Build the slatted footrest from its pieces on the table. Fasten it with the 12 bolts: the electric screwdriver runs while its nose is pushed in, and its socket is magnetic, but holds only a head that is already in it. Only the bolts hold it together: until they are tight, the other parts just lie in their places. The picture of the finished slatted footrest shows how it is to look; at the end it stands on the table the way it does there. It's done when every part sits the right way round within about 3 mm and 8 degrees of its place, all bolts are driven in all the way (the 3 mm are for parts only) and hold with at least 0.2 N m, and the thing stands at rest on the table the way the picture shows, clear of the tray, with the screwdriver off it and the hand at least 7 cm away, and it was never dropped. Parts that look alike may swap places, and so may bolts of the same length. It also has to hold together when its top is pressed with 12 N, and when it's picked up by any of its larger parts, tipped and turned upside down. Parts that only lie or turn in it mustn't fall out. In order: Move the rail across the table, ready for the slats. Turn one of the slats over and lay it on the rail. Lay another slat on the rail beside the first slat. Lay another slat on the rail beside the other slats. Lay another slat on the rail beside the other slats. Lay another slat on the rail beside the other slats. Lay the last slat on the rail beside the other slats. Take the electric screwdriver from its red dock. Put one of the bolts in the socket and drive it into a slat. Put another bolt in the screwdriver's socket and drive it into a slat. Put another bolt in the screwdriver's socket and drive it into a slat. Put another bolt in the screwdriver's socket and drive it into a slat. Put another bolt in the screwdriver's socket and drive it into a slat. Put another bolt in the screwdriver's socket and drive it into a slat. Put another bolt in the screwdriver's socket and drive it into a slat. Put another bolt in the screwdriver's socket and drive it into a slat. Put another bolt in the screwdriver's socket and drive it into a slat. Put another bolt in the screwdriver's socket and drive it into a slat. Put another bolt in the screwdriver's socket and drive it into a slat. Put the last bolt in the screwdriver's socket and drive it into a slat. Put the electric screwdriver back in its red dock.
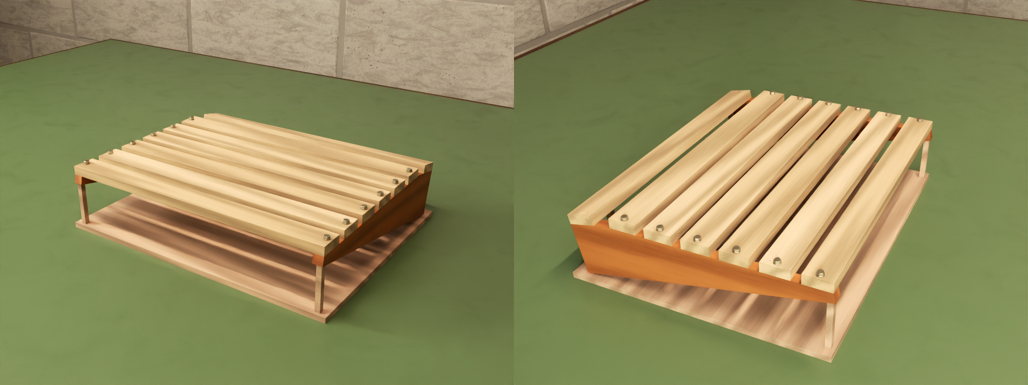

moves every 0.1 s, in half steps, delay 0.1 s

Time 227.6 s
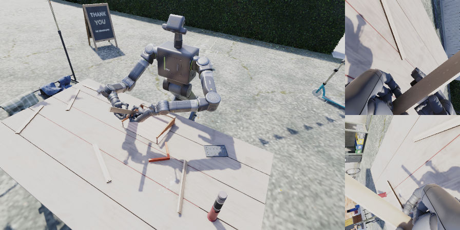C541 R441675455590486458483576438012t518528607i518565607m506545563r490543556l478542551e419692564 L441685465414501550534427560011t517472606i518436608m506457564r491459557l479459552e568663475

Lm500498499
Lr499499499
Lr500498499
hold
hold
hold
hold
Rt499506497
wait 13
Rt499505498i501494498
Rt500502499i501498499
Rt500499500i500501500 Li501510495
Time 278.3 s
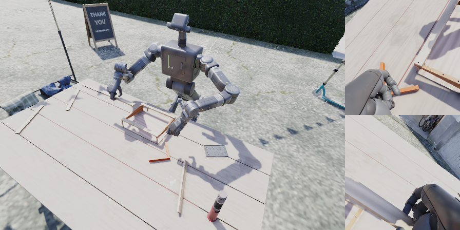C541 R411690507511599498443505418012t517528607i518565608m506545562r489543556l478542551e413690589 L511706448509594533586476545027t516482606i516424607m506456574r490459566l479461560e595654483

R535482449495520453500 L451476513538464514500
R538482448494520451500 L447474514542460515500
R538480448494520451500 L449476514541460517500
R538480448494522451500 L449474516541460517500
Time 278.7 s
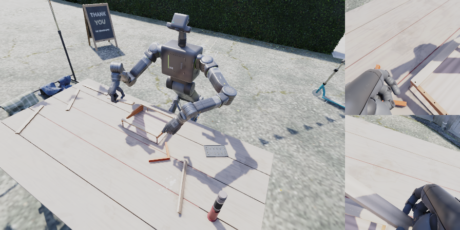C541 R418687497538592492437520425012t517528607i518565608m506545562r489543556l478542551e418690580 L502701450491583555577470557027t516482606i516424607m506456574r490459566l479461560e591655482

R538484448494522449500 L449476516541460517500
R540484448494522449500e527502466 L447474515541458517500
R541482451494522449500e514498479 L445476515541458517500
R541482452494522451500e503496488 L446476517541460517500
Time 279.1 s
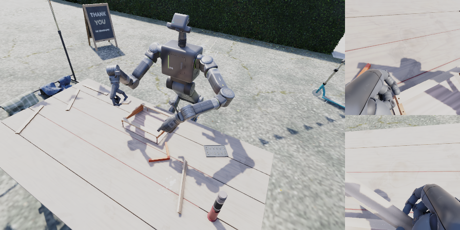C541 R428684486566573481437540434012t517528606i518565608m506545562r489543556l478542551e425690571 L491697454465563570563460567027t516482606i516424607m506456574r490459566l479461560e589658482

R541482451492522449500e501496494 L446474519541460517500e498510501
R542486449494522449500e503498495 L448478520542460515500
R540486448494522449500e505500497 L448478520541460517500
R542486449494522449500e507504498 L447478522541458517500
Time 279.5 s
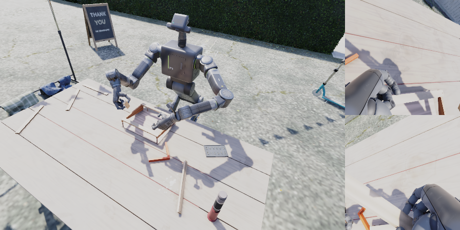C541 R438679473584542465446561442012t517528606i518565608m506545562r489543556l478542551e426690569 L477691458437534570547445569027t516482606i516424607m506456574r490459566l479461560e588662483

R543488453494522449500e508508500 L447478522541458517500
R540488456493520453500e511510499 L451478521538462514500
R537488460494518459500e513510499 L458482520534468513500
R528492470495514470500e511506499 L467486516524476510500
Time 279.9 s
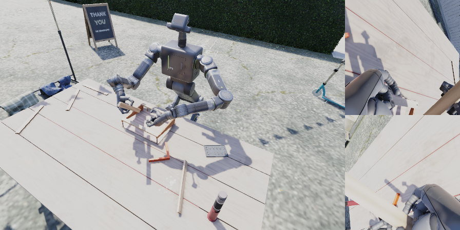C541 R445676464587515454459573445012t517528606i518565608m506545562r489543556l478542551e427691569 L468687461420512558537433564027t516482606i516424607m506456574r490459566l479461560e588663483

R519494482497508479500 L476490513517484506500
R510496492499504489500e502502500 L487494509509490504500
R504498499499502496500 L495498505
R500496502
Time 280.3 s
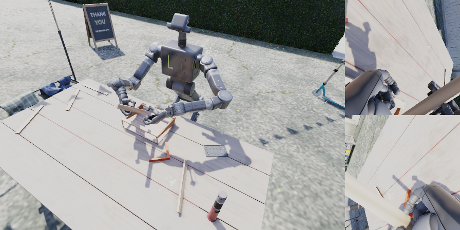C541 R449675460586503449465577446012t517528606i518565608m506545562r489543556l478542551e429692568 L464685462414502550533427560027t516482606i516424607m506456574r490459566l479461560e588664483

L500496502
hold
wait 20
L495498505
L489498510
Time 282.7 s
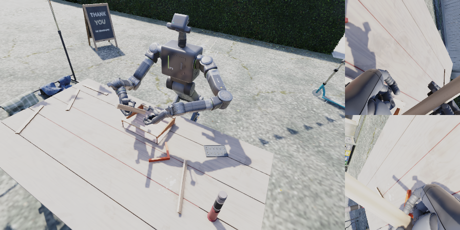C541 R449675460586503449465577446012t517528606i518565608m506545562r489543556l478542551e429692568 L464685462414502550533427560027t516482606i516424607m506456574r490459566l479461560e588664483

L478498515
L468498519500498502500
L461498523501498502500
L458500527501498502500
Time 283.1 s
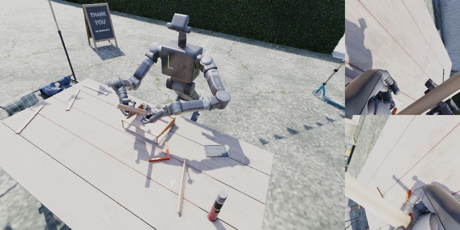C541 R449675460586503449465577446012t517528606i518565608m506545562r489543556l478542551e429692568 L459685465413501550534428560027t516482606i516424607m506456574r490459566l479461560e585664482

L459498525
L465500524
L473498518
L477496517
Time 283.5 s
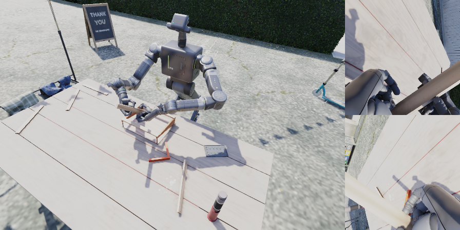C541 R449675460586503449465577446012t517528606i518565608m506545562r489543556l478542551e429692568 L451686470413500549534428560027t516482606i516424607m506456574r490459566l479461560e578664481

L485496511
L490496508
hold
hold
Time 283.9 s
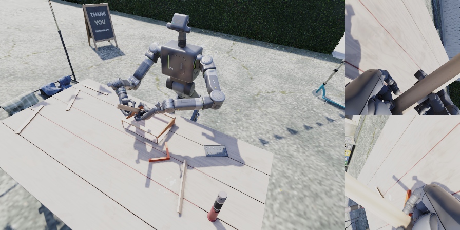C541 R449675460586503449465577446012t517528606i518565608m506545562r489543556l478542551e429692568 L448685471413500549534428560027t516482606i516424607m506456574r490459566l479461560e576663481

hold
Lt500498500i500503500
Lt500495500i500505500
hold
Li501504500
hold
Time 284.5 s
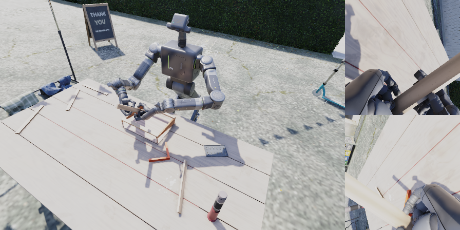C541 R449675460586503449465577446012t517528606i518565608m506545562r489543556l478542551e429692568 L448685471413500549534428560021t516479606i517428607m506456574r490459566l479461560e576663481

hold
Lt500503500
Lt500499499i500504499m500500499r500500499l500500499
Lt501495499i501507498m500500497r500500497l500500497
Lt501491498i501509497
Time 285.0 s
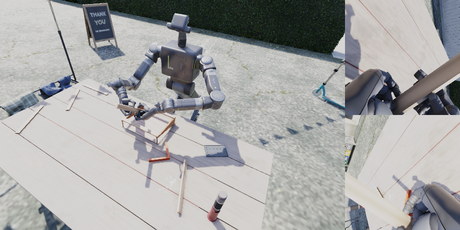C541 R449675460586503449465577446012t517528606i518565608m506545562r489543556l478542551e429692568 L448685471413500549534428560017t516477606i518433606m506456573r490459565l479461558e576663481

Lt501494499i501506499m500500497r500500497
Lt501495499i501505499m500500497r500500497l501500498
Lm500500497l501499498
Lt500492498i501508498m500500497r500500497l500500498
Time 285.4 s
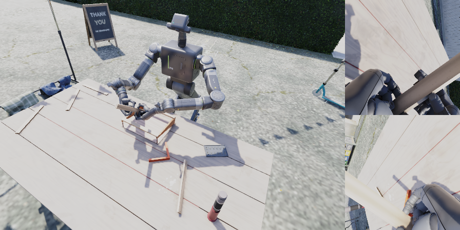C541 R449675460586503449465577446012t517528606i518565608m506545562r489543556l478542551e429692568 L448685471413500549534428560012t517473606i518436607m506456569r490460561l479460555e576663481

Li501509497m500500497r500500497l500500498
Lt500492497i501510497m500500497l500500498
Lm500500497r500499497l500499498
Lm500500497l500499498
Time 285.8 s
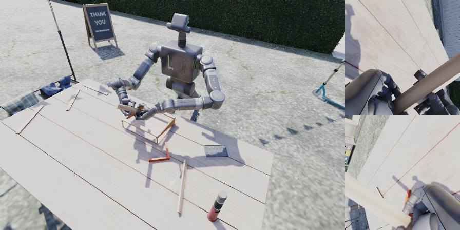C541 R449675460586503449465577446012t517528607i518565608m506545562r489543556l478542551e429692568 L448685471413500549534428560011t517472606i518436608m506456565r490459558l479460553e576663481

Lm500499498
Lr499499499l500499499
Lm500499499
Lr499499499
Lr500499499
hold
hold
Lr500499500
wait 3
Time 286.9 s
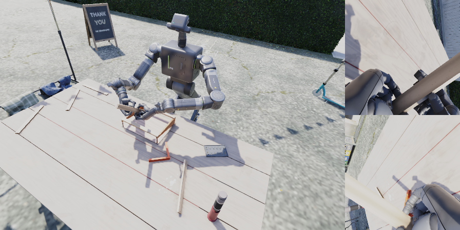C541 R449675460586503449465577446012t517528607i518565608m506545562r489543556l478542551e429692568 L448685471413500549534428560011t517472606i518436607m506455562r490457556l478458551e576663481

hold
hold
hold
hold
Li502510495
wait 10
Rt500504498i501494497
Rt500502499i500498499
Rt500499500i500501500
Rt500498500
Rt500497500i500502500
Rt500497500i500502500
Ri500502500
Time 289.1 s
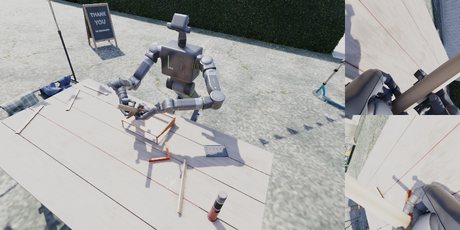C541 R449675460586503449465577446015t517526607i518567608m506545562r489543556l478542551e429692568 L448685471413500549534428560011t517472606i518436607m506455562r490457556l478458551e576663481

hold
Rt499499500i499502500m500499504r500499502l500499501 Lt500493497
Rt499495500i499506500m500498507r500498506l501498505
Rm500499509r500498504l500498504
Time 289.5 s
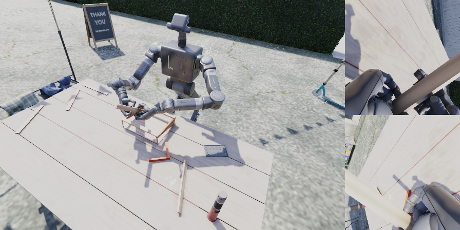C541 R449675460586503449465577446018t517524607i517569608m506545563r490543556l478542551e429692568 L448685471413500549534428560011t517472606i518436607m506455562r490457556l478458551e576663481

Rr500498507l501498506
Rm500501505
Rm500500503r500499505l501499504
R499498504t500498500i500502500
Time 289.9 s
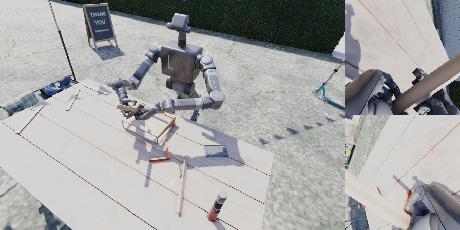C541 R449675460586503449465577446025t516519607i517574608m506544573r490540564l479539558e429692568 L448685471413500549534428560011t517472607i518436607m506455562r490457556l478458551e576663481

R495498505
R489496510e485496509
R479496517
R467498525
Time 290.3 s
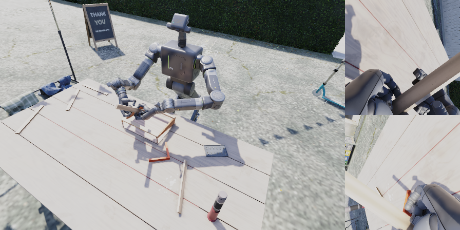C541 R448675461586503449465577446027t516517607i517576608m506543574r490540566l479539559e427691570 L448685471413500549534428560011t517472607i518436607m506455562r490457556l478458551e576663481

R455500530500496502500
R449502532499492506500
R449502531497482512500
R453506530497472520500 L501500502496500499500
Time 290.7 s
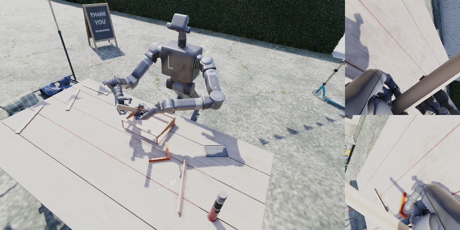C541 R439676467588505452465576445028t516517607i517576608m506543574r490540566l479539559e422690574 L448685471413500549534428560011t517472607i518436607m506455562r490457556l478458551e576663481

R461506525496462526500 L506502501489504495500
R466508522496456532500 L510506500480508489500
R470508521495450536500 L516510500469514482500e500468492
R472510522495450538500 L521514499461518476500
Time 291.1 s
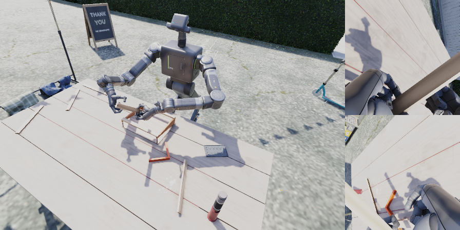C541 R432678471594518472468569435028t516517607i517576608m506543574r490540566l479539559e418683571 L449686471414507551533431564011t517472607i518436607m506455562r490457556l478458551e576662481

R474510522495450538500e484426467 L525516500455520472500
R474510522495450538500 L524518502452520469500
R472506522495450536500 L524516502450522469500
R474508520495450536500 L522516503450522469500
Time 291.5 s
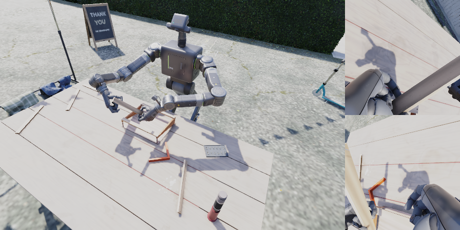C541 R425682477589544508478558422028t516517607i517576608m506543574r490540566l479539559e414665563 L455692470427542555531448580011t517472607i518436607m506455562r490457556l478458551e575652478

R477508519495448538500 L524518504452522469500
R476510521493448537500 L524518504452522469500
R478510523493448537500 L525518506450522469500
R480512524495450538500 L523518508450522471500e482466498
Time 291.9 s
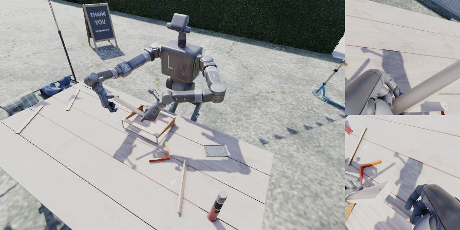C541 R418685482568565534494552415028t516517607i517576608m506543574r490540566l479539559e417653556 L460696469448572545535470589011t517472607i518436607m506455562r490457556l478458551e573646478

R481512526495450538500 L523520508450522469500
R481510528495450536500 L521520507452520469500
R481514528495448536500 L519528507457518473500
R481512528495448538500 L517532506463518476500
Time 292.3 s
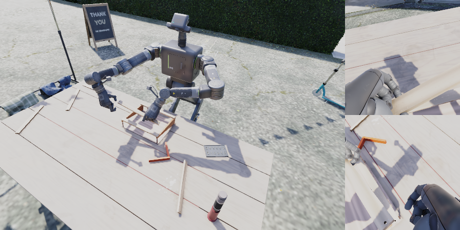C541 R413688487535579550511549414028t516517607i517576608m506543574r490540566l479539559e418650554 L465701469470593523545492589011t517472607i518436607m506455562r490457556l478458551e569641477

R483514529495450536500 L513538505471514483500
R483514529493450535500 L509538504480508489500
R483514527494454532500 L505532503491504494500
R486512523495460528500 L501522502497502497500e492506500
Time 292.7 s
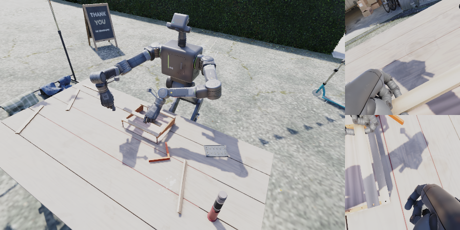C541 R407691492495585552528551419028t516517607i517576608m506543574r490540566l479539559e414655559 L468709469482598508552503586011t517472607i518436607m506455562r490457556l478458551e566644477

R489508518497472520500 L500510500
R493504513499482514500
R497500505500490508500
hold
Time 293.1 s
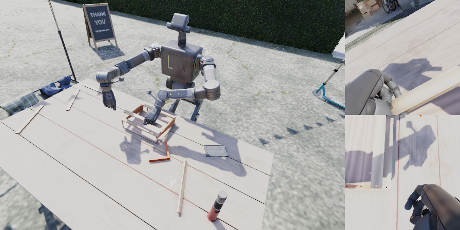C541 R404693495476584548536554424028t516517607i517576608m506543574r490540566l479539559e412657562 L468711469483598507552503585011t517472607i518436607m506455562r490457556l478458551e566644477

hold
R501498502
hold
hold
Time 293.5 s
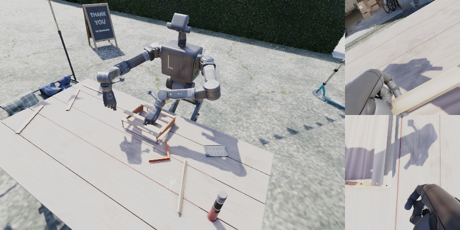C541 R404693495474584548536555424028t516517607i517576608m506543574r490540566l479539559e412657562 L468711469483598507552503585011t517472607i518436607m506455562r490457556l478458551e566644477

hold
hold
L501498502
hold
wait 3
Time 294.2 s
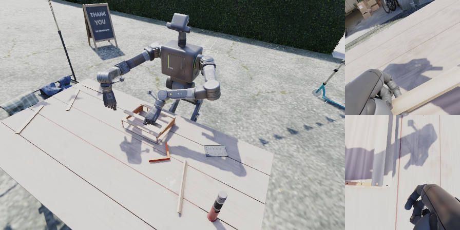C541 R404693495474584548536555424028t516517607i517576608m506543574r490540566l479539559e412657562 L468711469483598507552503585011t517472607i518436607m506455562r490457556l478458551e566644477

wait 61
Li502510495
hold
hold
hold
hold
hold
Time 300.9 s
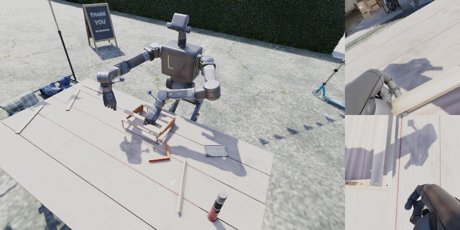C541 R404693495474584548536555424028t516517607i517576608m506543574r490540566l479539559e412657562 L468711469483598507552503585011t517472607i518436607m506455562r490457556l478458551e566644477

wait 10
R501500504499500498500 L501500502
R499504506496502493500 L501504504498500501500
R491512510491502487500e482510522 L502512507496500501500
R483522518486504480500 L502518509496500499500
R477532525482504473500 L502522509496500499500
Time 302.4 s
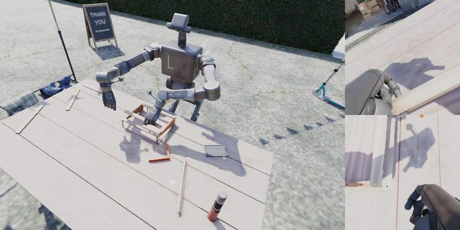C541 R404694496478586546538551423028t516517607i517576608m506543574r490540566l479539559e410658564 L468713470482598506552504585011t517472607i518436607m506455562r490457556l478458551e566645477

R472538530478506466500 L500524508496500499500t501493497
R470540530476506465500 L502524507496500499500
R472536528477506467500 L503520503497500497500
R480530524482506473500 L504514501495500495500e485500500
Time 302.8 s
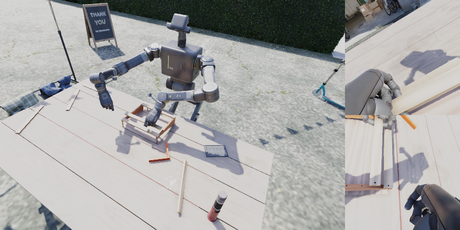C541 R399702500499594533544530415028t516517607i517576608m506543574r490540566l479539559e405666575 L468718471484599503552506585011t517472607i518436607m506455562r490457556l478458551e564648478

R487522517488504481500 L502510500494500490500
R493512511492502490500 L502506500493500488500
L501504502491500485500
R501500502 L501502502489500485500
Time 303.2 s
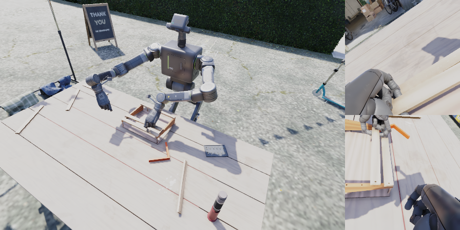C541 R396707503513596524545516412028t516517607i517576608m506543574r490540566l479539559e404671581 L469721471489599500553506585011t517472607i518436607m506455562r490457556l478458551e561648478

R502498500500500500500 L501500502491500485500
L502500500495500488500
L502500500496500493500
L502500500497500495500
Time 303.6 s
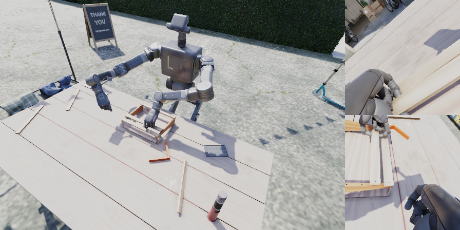C541 R396708503514596523545515412028t516517607i517576608m506543574r490540566l479539559e404671582 L469721471499600494553506584011t517472607i518436607m506455562r490457556l478458551e556647478

L502498500
hold
hold
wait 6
L502498500498500501500
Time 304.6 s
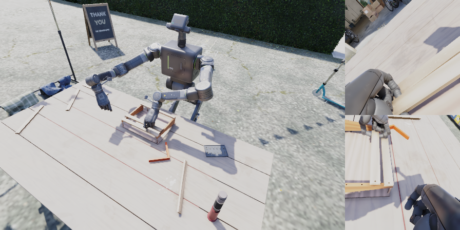C541 R396708503514596523545515412028t516517607i517576608m506543574r490540566l479539559e404671582 L469721471501600493553505584011t517472607i518436607m506455562r490457556l478458551e555647478

hold
L501498502498500501500
hold
hold
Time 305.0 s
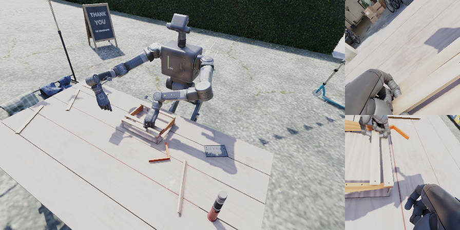C541 R396708503514596523545515412028t516517607i517576608m506543574r490540566l479539559e404671582 L469721470500600491553507584011t517472607i518436607m506455562r490457556l478458551e555647478

hold
L502496500
L502496499t500493497
hold
hold
L501498502
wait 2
L502498500
hold
